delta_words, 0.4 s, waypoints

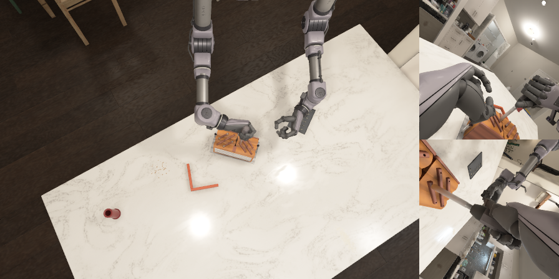R 161 1103 309, 50 26 -82, 84 8 54, 0, tips 63 97 78, 20 33 76, 5 29 63, -10 28 60, -27 40 71. L 278 1159 388, -96 16 -24, -23 7 97, 2, tips 15 -34 108, 22 -58 110, 5 -44 74, -11 -41 66, -27 -38 59. Base. Camera 1358, 0 96 29, 100 0 0

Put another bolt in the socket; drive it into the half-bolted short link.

R right 1 up 24 away 3 ccw 1t501498502i500501496m500502496r500502497l500500499 L away 1 close 1t500500500i500500500m500500500r500500500l500500500
